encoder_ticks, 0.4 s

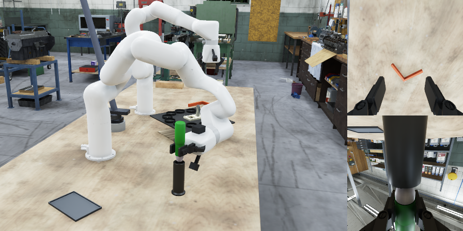R joints -5 37 7 110 -66 109 -28, 441 -556 161, -49 -87 -1, 87 -49 0, 28. L joints 3 -18 -17 129 -5 68 -82, 430 442 260, 0 -1 -100, -94 -34 0, 70. Camera 630 -1581 596, -19 94 -29, 98 21 2
1992,2468,2124,3296,1297,3287,1725,28,2077,1844,1851,3516,1988,2825,1112,70

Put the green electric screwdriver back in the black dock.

1993,2485,2122,3291,1299,3282,1735,0,2077,1844,1850,3516,1988,2826,1112,70
